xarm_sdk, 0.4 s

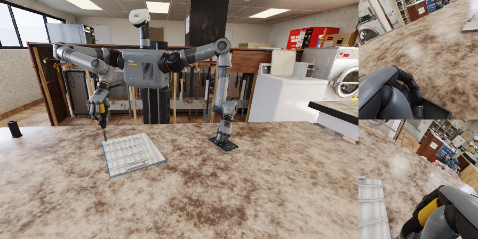R 505 -34 935, 3 2 -100, 100 -2 3, 27, tips 17 27 123, 26 70 125, 6 70 124, -14 42 56. L 292 532 765, 6 -28 -96, -99 -16 -1, 1, tips 17 -34 107, 25 -59 108, 6 -44 75, -13 -40 67. Base. Camera 1150 526 1245, -90 -23 -38, -26 97 2
right.set_servo_cartesian([505.4, -33.7, 935.0, 178.0, -1.0, 88.8])
right.set_gripper_position(237)
right.move_thumb(17.0, 26.9, 122.9)
right.move_index(25.7, 70.3, 124.6)
right.move_middle(5.6, 70.0, 123.9)
right.move_ring(-13.5, 42.4, 56.4)
left.set_servo_cartesian([292.0, 532.2, 765.4, -179.1, -16.8, -81.2])
left.set_gripper_position(6)
left.move_thumb(17.0, -34.0, 107.2)
left.move_index(25.0, -58.8, 108.5)
left.move_middle(5.6, -43.5, 74.8)
left.move_ring(-13.1, -40.2, 66.7)
base.move(0.0, 0.0, 0.0)

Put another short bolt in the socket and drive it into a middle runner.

right.set_servo_cartesian([505.0, -33.6, 936.1, 178.0, -0.9, 88.8])
right.set_gripper_position(100)
right.move_thumb(21.8, 60.8, 108.9)
right.move_index(25.6, 53.5, 119.6)
right.move_middle(4.6, 52.7, 117.5)
right.move_ring(-13.4, 42.5, 56.3)
left.set_servo_cartesian([291.3, 531.5, 763.5, -179.1, -16.9, -81.2])
left.move_thumb(17.0, -33.8, 107.2)
left.move_index(25.2, -58.9, 108.4)
left.move_middle(5.6, -43.5, 75.0)
left.move_ring(-13.1, -40.2, 66.8)
